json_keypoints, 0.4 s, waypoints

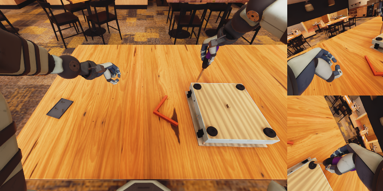R 591 -266 244, -6 -10 -99, 97 23 -8, 24, tips 13 16 105, 18 52 106, 3 54 106, -10 45 102. L 526 102 189, -3 -56 -83, -99 13 -5, 4, tips 14 -28 90, 15 -51 92, 5 -36 62, -8 -34 56. Base. Head 0 50. Camera 132 -1 556, 64 0 -77, 0 -100 0
{"right": {"points": [598.6, -252.9, 362.8, 570.0, -270.6, 245.6, 612.8, -260.4, 241.9], "thumb": [13.3, 16.0, 104.6], "index": [18.3, 51.6, 105.7], "middle": [3.1, 53.9, 105.6], "ring": [-10.1, 45.3, 102.2]}, "left": {"points": [529.3, 169.3, 288.7, 514.3, 104.0, 188.5, 537.6, 100.9, 189.7], "thumb": [14.3, -27.6, 90.2], "index": [15.1, -51.2, 91.7], "middle": [5.4, -36.2, 61.8], "ring": [-8.1, -34.0, 55.6]}, "base": [0.0, 0.0, 0.000], "head": [-0.001, 0.872]}

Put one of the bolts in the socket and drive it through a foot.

{"right": {"points": [597.5, -255.2, 334.3, 577.4, -277.7, 217.2, 605.7, -270.4, 214.6], "thumb": [12.9, 37.8, 99.4], "index": [17.0, 41.3, 101.8], "middle": [3.6, 44.0, 100.8], "ring": [-10.6, 44.8, 101.8]}, "left": {"points": [500.2, 220.7, 312.6, 485.7, 189.5, 197.0, 508.9, 184.6, 197.9], "thumb": [14.3, -27.4, 90.2], "index": [15.1, -51.8, 91.6], "middle": [5.4, -36.2, 61.2], "ring": [-8.1, -34.0, 55.7]}, "base": [-0.1, 0.1, 0.000]}
